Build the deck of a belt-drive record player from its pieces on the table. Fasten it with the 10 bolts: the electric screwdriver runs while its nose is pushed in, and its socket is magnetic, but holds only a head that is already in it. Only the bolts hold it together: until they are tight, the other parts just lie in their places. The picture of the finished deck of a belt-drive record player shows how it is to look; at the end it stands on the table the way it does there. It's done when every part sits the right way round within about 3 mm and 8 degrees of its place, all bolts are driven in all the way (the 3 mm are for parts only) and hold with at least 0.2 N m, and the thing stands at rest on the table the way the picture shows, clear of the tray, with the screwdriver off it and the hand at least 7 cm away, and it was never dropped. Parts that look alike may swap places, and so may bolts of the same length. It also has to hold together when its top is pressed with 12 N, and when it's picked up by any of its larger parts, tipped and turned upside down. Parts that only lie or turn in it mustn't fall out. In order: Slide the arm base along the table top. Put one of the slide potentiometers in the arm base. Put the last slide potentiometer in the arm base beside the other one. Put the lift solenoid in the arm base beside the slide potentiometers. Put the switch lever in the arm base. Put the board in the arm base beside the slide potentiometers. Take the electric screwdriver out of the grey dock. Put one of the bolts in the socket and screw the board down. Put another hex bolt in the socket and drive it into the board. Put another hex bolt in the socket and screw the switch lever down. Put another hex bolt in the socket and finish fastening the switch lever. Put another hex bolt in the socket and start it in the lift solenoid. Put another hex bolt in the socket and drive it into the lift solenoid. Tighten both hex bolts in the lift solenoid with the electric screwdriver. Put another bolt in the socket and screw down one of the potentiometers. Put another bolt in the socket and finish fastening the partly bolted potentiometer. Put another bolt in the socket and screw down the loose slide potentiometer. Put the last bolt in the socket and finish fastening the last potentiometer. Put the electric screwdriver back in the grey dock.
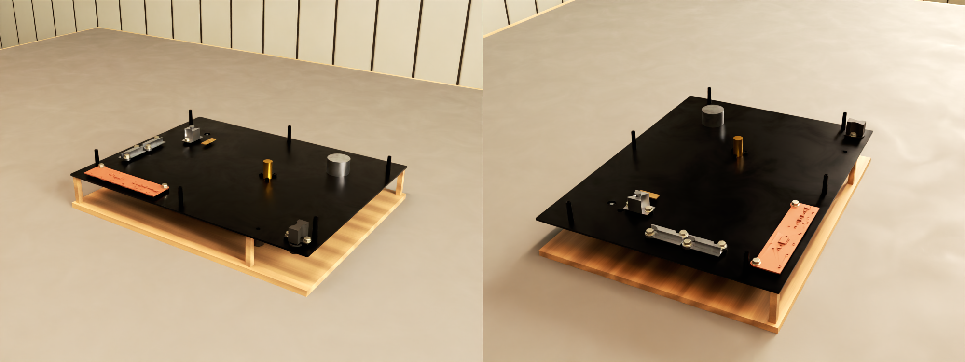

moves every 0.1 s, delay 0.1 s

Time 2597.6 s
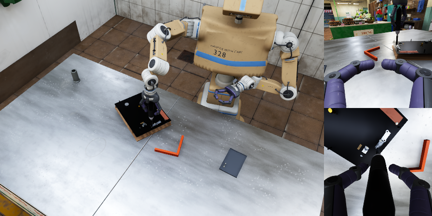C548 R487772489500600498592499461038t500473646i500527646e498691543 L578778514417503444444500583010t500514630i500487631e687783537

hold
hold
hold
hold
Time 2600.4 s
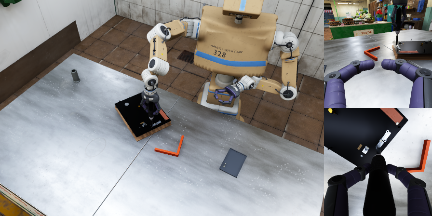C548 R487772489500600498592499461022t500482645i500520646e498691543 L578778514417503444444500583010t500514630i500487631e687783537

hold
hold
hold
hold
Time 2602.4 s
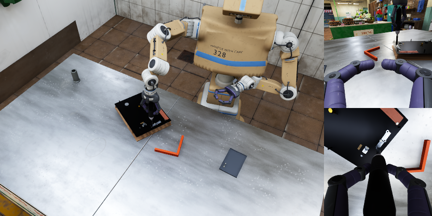C548 R487772489500600498592499461022t500481645i500520646e498691543 L578778514417503444444500583010t500514630i500487631e687783537

hold
hold
hold
hold
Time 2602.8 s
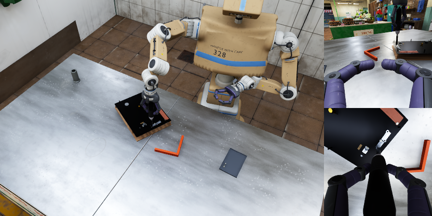C548 R487772489500600498592499461022t500482645i500520646e498691543 L578778514417503444444500583010t500514630i500487631e687783537

hold
hold
hold
hold
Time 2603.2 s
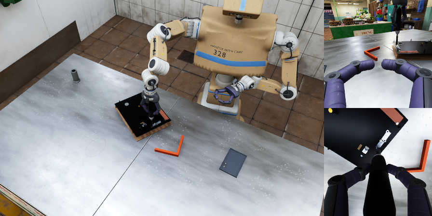C548 R487772489500600498592499461022t500482645i500520646e498691543 L578778514417503444444500583010t500514630i500487631e687783537

hold
hold
hold
hold
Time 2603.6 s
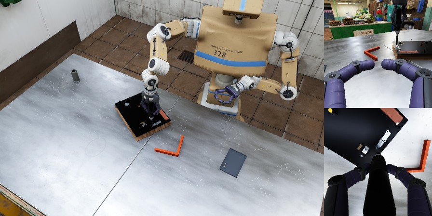C548 R487772489500600498592499461022t500482645i500520646e498691543 L578778514417503444444500583010t500514630i500487631e687783537

hold
Rt500528486
hold
hold
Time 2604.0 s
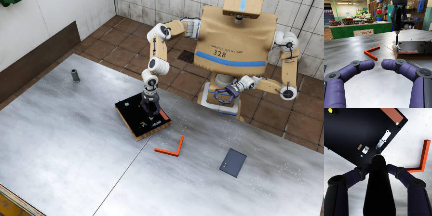C548 R487772489500600498592499461022t500481645i500520646e498691543 L578778514417503444444500583010t500514630i500487631e687783537

hold
hold
hold
hold
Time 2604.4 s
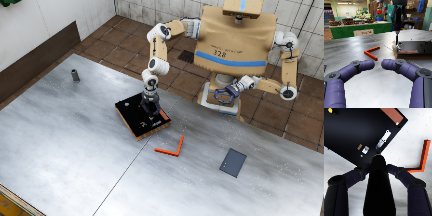C548 R487772489500600498592499461022t500481645i500520646e498691543 L578778514417503444444500583010t500514630i500487631e687783537

hold
hold
hold
hold
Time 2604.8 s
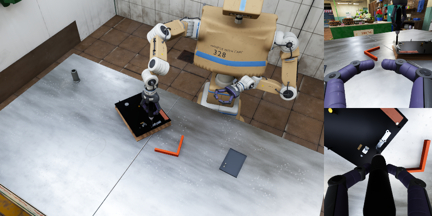C548 R487772489500600498592499461022t500481645i500520646e498691543 L578778514417503444444500583010t500514630i500487631e687783537

hold
hold
hold
hold
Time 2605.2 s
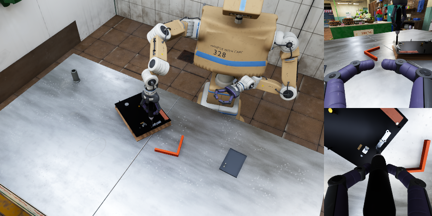C548 R487772489500600498592499461022t500481645i500520646e498691543 L578778514417503444444500583010t500514630i500487631e687783537

hold
hold
hold
hold
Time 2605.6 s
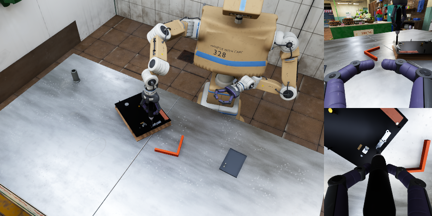C548 R487772489500600498592499461022t500481645i500520646e498691543 L578778514417503444444500583010t500514630i500487631e687783537

hold
hold
hold
hold
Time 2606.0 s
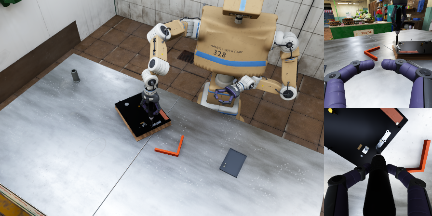C548 R487772489500600498592499461022t500481645i500520646e498691543 L578778514417503444444500583010t500514630i500487631e687783537

hold
hold
hold
hold
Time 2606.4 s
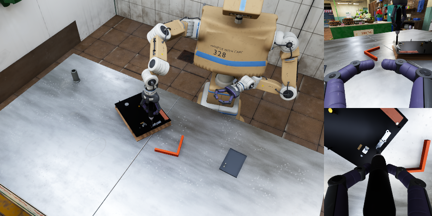C548 R487772489500600498592499461022t500481645i500520646e498691543 L578778514417503444444500583010t500514630i500487631e687783537

R501501501
R501505501
R501508501
R501508502
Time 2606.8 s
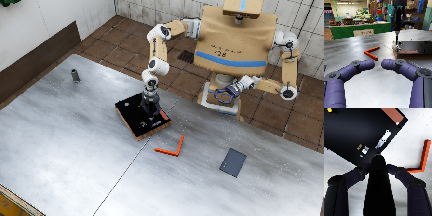C548 R487773489500600498592499461022t500481645i500520646e498692542 L579778514417503444444500583010t500514630i500487631e687783537

R501508502
R500509501
R500510501t500529485
Ri500461478
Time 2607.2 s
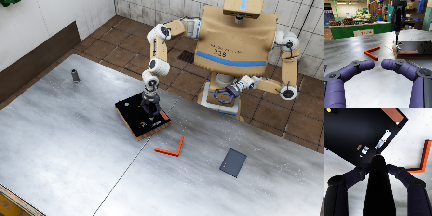C548 R487774489500600497592499460022t500481645i500520645e498692542 L579778514417503444444500583010t500514630i500487631e687783537

hold
hold
hold
hold
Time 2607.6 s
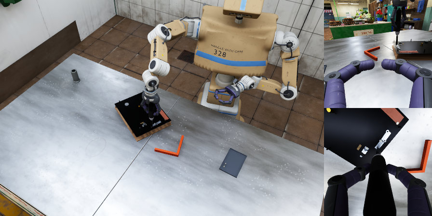C548 R487774489499600498592500460022t500481645i500520645e498692542 L579778514417503444444500583010t500514630i500487631e687783537

hold
R500510502
hold
hold
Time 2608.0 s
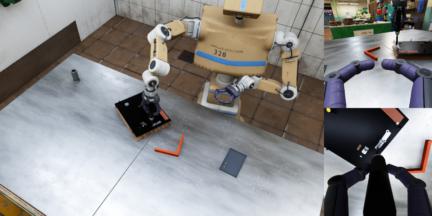C548 R487774489499600497592500460022t500481645i500520645e498692542 L579778514417503444444500583010t500514630i500487631e687783537

R500509501
hold
hold
R500509502
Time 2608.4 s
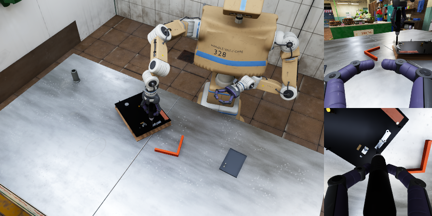C548 R487774489499600498592500460022t500481645i500520645e498693542 L579778514417503444444500583010t500514630i500487631e687783537

hold
R500510502
hold
R500509502
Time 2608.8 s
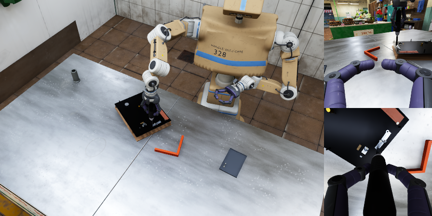C548 R487774489499600497592500461022t500481645i500520645e498693542 L579778514417503444444500583010t500514630i500487631e687783537

hold
hold
R500510501
hold
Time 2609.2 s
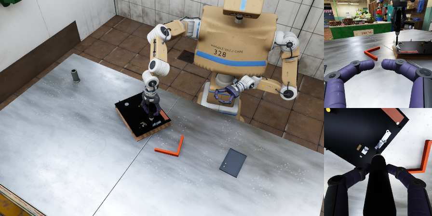C548 R487774489500600497592499460022t500481645i500520645e498693542 L579778514417503444444500583010t500514630i500487631e687783537

hold
R500509502
hold
hold
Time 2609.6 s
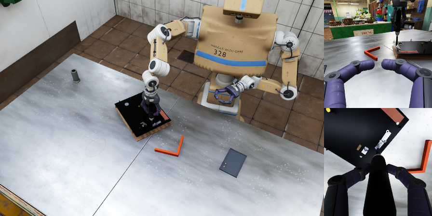C548 R487774489500600497592499460022t500481645i500520645e498693542 L579778514417503444444500583010t500514630i500487631e687783537

R500510501
hold
hold
hold
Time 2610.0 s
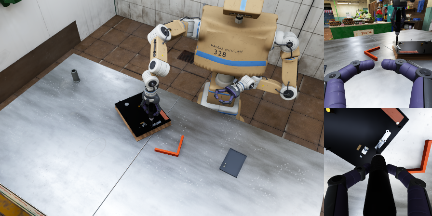C548 R487774489500600497592499460022t500481645i500520645e498693542 L579778514417503444444500583010t500514630i500487631e687783537

hold
R500510502e495529493
hold
Ri500461478
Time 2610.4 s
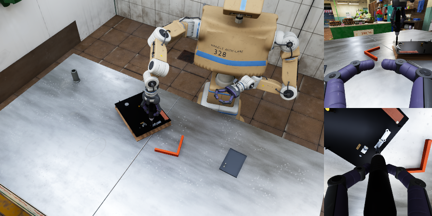C548 R488774489500600498592499460022t500481645i500520645e498698540 L579778514417503444444500583010t500514630i500487631e687783537

hold
hold
hold
hold
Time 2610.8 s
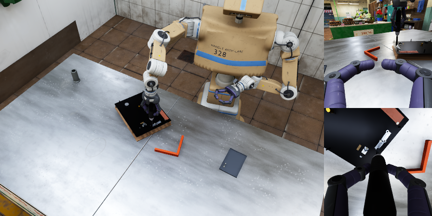C548 R487774489500600497592499460022t500481645i500520645e497698540 L579778514417503444444500583010t500514630i500487631e687783537

hold
hold
hold
hold
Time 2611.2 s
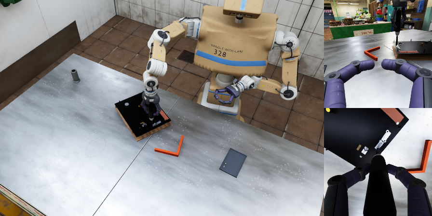C548 R487774489500600497592499460022t500481645i500520645e497698540 L579778514417503444444500583010t500514630i500487631e687783537

hold
hold
R500507501
R500500501
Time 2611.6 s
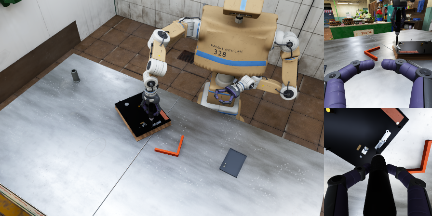C548 R487774489500600497592499460022t500481645i500520645e497698540 L579778514417503444444500583010t500514630i500487631e687783537

R498495502500500498500
R494495503499501495500e498496502
R491497504498501493500
R494496503
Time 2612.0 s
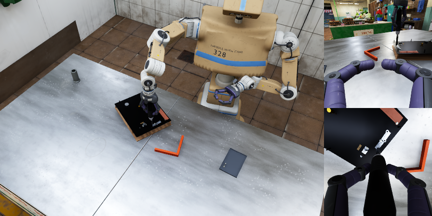C548 R486773489504600497591495460022t500482645i500520646e497697541 L578778514417503444444500583010t500514630i500487631e687783537

R500494502
R504491501500500503500e505493499
R507491501500500505500
R509493501501500505500
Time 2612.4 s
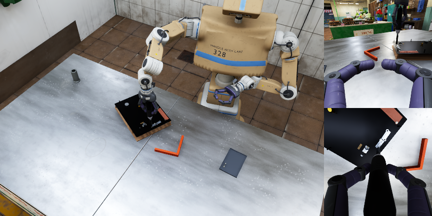C548 R486771489504600496592495460022t500482645i500520646e497695542 L578778514417503444444500583010t500514630i500487631e687783537

R507495500501500504500e510495496
R505497501
hold
R501497502i500460477
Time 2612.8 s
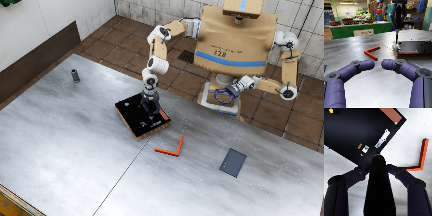C548 R487770489500600498592499460022t500482645i500520646e498693542 L578778514417503444444500583010t500514630i500487631e687783537

hold
hold
hold
hold
hold
hold
hold
hold
hold
hold
hold
hold
hold
hold
hold
hold
hold
hold
hold
hold
hold
hold
hold
hold
hold
hold
hold
hold
hold
hold
hold
hold
hold
hold
hold
hold
hold
hold
hold
hold
hold
hold
hold
hold
hold
hold
hold
hold
hold
hold
hold
hold
hold
hold
hold
hold
Rt500528486
hold
hold
hold
hold
hold
hold
hold
hold
hold
hold
hold
hold
hold
hold
hold
hold
hold
hold
hold
hold
hold
hold
hold
hold
hold
hold
hold
hold
hold
hold
hold
hold
hold
hold
hold
hold
hold
hold
hold
hold
hold
Ri500460476
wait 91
Ri500459476
hold
hold
hold
hold
hold
hold
hold
hold
hold
hold
hold
hold
hold
hold
hold
hold
hold
hold
hold
hold
hold
hold
hold
hold
hold
hold
hold
hold
hold
hold
hold
hold
hold
hold
hold
hold
hold
hold
hold
hold
hold
hold
hold
hold
hold
hold
hold
hold
hold
hold
hold
hold
hold
hold
hold
hold
hold
Ri500459475
hold
hold
Rt500528487
hold
hold
Rt500528486
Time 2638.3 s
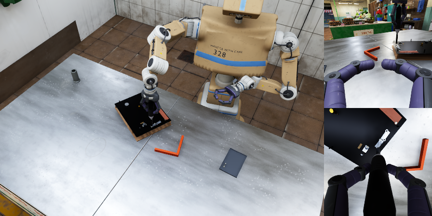C548 R487770489501600498592499460022t500481646i500520646e498693541 L578778514417503444444500583010t500514630i500487631e687783537

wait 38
Ri500459476
hold
R502496502
R502493502
R502491502
R502491502e506494499
R502493502
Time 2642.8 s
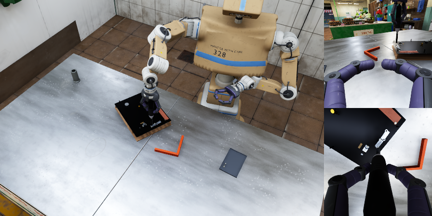C548 R487768489501600497592498460022t500481646i500520646e499691542 L578778514417503444444500583010t500514630i500487631e687783537

hold
R501497502
hold
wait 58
R503497504
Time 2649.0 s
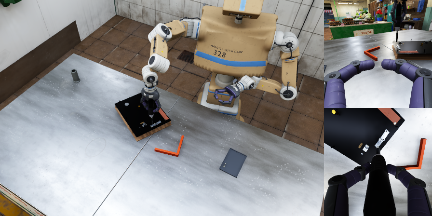C548 R487767489501600498592499460022t500481646i500520646e500691542 L578778514417503444444500583010t500514630i500487631e687783537

R507496510e492493508
R510496514
R511496515
R510496512
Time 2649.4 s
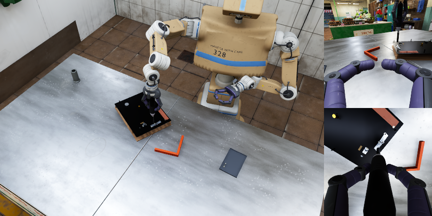C548 R490767492500600497592499460022t500481646i500520646e494688547 L578778514417503444444500583010t500514630i500487631e687783537

R506497507
hold
hold
hold
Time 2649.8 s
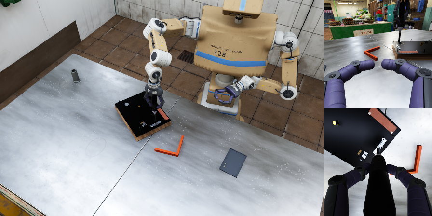C548 R492766494500600497592499460022t500481646i500520646e493687548 L578778514417503444444500583010t500514630i500487631e687783537

hold
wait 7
R501497501499500500500
hold
hold
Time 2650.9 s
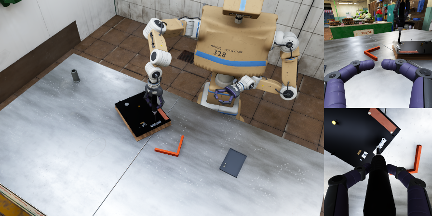C548 R492766494501600497592498460022t500481646i500520646e493687548 L578778514417503444444500583010t500514630i500487631e687783537

hold
hold
hold
hold
R502498502
hold
hold
hold
hold
hold
hold
hold
hold
hold
hold
hold
hold
hold
hold
hold
hold
Ri500460476
hold
hold
hold
hold
hold
hold
hold
hold
hold
hold
hold
hold
hold
hold
hold
hold
hold
hold
hold
hold
hold
hold
hold
hold
hold
hold
hold
hold
hold
hold
hold
hold
hold
hold
hold
hold
hold
hold
hold
hold
hold
hold
hold
hold
hold
hold
hold
hold
hold
hold
hold
hold
hold
hold
hold
hold
hold
hold
hold
hold
hold
hold
hold
hold
hold
hold
hold
hold
Rt500529485
hold
hold
hold
hold
hold
hold
hold
hold
hold
hold
hold
hold
hold
hold
hold
hold
hold
hold
hold
hold
hold
hold
hold
hold
hold
hold
hold
hold
hold
hold
hold
hold
hold
hold
hold
hold
hold
hold
hold
hold
hold
hold
hold
hold
hold
hold
hold
hold
hold
hold
hold
hold
hold
hold
hold
hold
hold
hold
hold
hold
hold
Ri500460477
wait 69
R501499501
R500502502501501500500
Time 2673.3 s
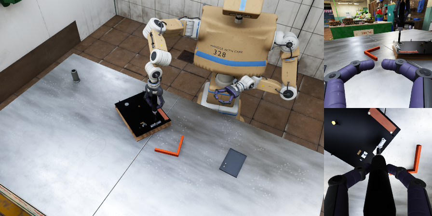C548 R492766494501600497592498460022t500482646i500520646e493687548 L578778514417503444444500583010t500514630i500487631e687783537

R499505503501502500500
R499506502
R499506502
R500506502
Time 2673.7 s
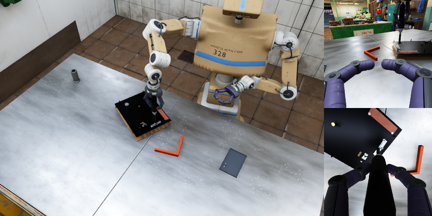C548 R491769495501600498591498458022t500482646i500520646e492689548 L578778514417503444444500583010t500514630i500487631e687783537

R502505501
hold
hold
hold
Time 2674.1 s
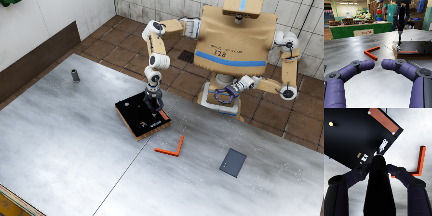C548 R491772495501600498591498458022t500482646i500520646e492690548 L578778514417503444444500583010t500514630i500487631e687783537

hold
hold
hold
hold
R501498502
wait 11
R502498500
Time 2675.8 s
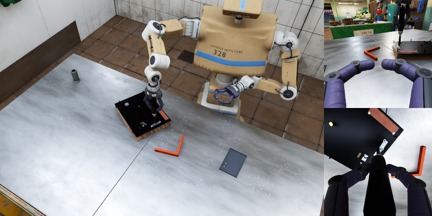C548 R491772495501600498591498458022t500482646i500520646e491690548 L578778514417503444444500583010t500514630i500487631e687783537

hold
hold
hold
R501497501
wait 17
R502498501
R501499501
